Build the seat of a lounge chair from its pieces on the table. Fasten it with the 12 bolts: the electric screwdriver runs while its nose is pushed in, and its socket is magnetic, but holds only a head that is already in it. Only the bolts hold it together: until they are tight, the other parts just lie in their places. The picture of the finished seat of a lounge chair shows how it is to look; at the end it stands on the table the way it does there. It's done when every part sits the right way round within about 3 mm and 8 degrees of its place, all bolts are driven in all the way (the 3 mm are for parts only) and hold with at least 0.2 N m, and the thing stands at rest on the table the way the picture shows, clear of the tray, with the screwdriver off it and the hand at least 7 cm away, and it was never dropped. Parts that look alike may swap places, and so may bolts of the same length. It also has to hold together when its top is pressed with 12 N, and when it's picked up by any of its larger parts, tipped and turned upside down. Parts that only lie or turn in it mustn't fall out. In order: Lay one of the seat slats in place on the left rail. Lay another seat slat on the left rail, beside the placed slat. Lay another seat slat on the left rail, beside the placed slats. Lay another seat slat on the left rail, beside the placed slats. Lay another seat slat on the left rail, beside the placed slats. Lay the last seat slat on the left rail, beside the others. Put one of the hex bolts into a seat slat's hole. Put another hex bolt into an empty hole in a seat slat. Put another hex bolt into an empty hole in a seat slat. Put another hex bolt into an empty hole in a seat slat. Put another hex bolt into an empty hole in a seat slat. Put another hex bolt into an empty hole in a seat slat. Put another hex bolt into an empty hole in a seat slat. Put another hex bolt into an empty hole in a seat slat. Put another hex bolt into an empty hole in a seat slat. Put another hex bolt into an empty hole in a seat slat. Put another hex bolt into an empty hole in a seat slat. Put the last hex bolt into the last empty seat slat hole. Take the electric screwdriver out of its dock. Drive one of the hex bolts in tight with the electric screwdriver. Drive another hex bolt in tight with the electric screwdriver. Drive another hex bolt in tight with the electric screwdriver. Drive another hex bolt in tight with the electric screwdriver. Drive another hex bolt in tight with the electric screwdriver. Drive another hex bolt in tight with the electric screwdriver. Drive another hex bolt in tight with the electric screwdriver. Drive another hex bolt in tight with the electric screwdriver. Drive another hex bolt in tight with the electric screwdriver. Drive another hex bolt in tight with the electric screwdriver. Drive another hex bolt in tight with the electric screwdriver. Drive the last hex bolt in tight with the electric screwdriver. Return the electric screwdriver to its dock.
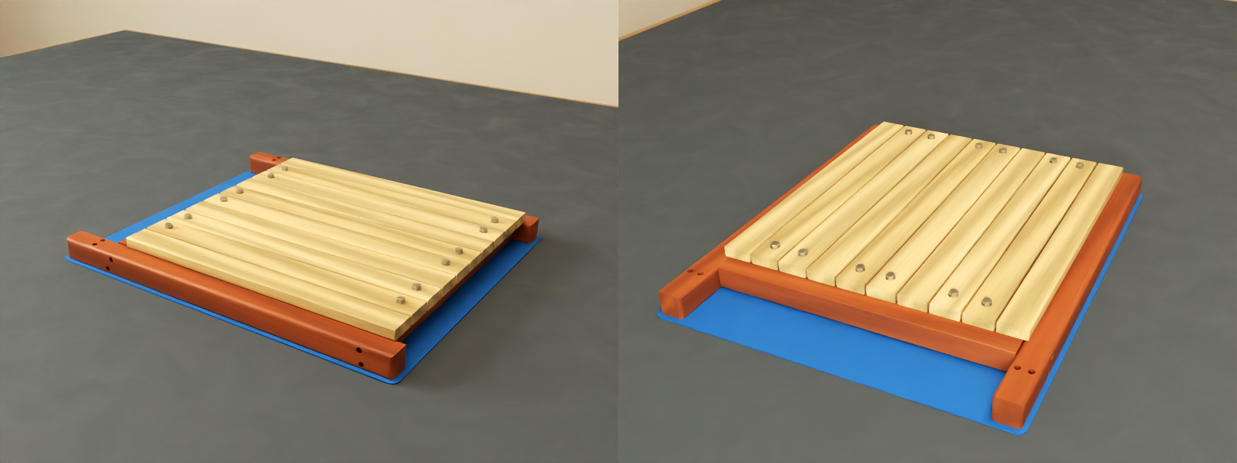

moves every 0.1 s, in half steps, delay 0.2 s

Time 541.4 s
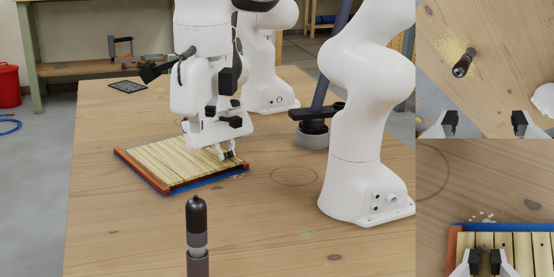C523 R515645556531583454416500445012e530509633 L501574444500600500531500595060e598490507

hold
hold
hold
hold
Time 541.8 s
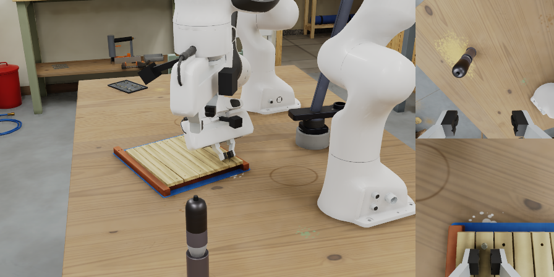C523 R515645556531583454416500445012e530509633 L501574444500600500531500595060e598490507

hold
hold
hold
hold
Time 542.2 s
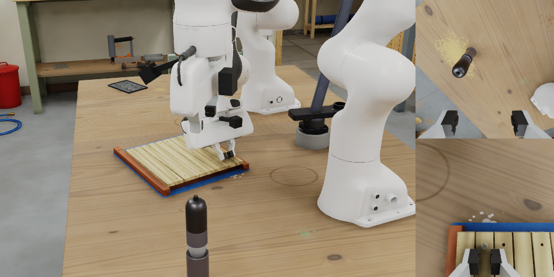C523 R515645556531583454416500445012e530509633 L501574444500600500531500595060e598490507

hold
hold
hold
hold
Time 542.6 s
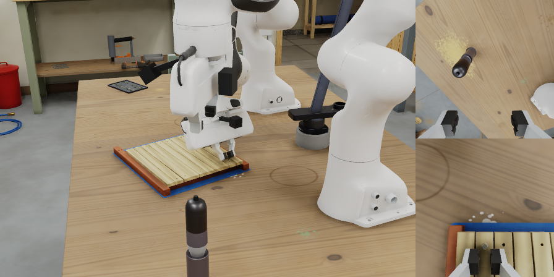C523 R515645556531583454416500445012e530509633 L501574444500600500531500595060e598490507

hold
hold
hold
hold
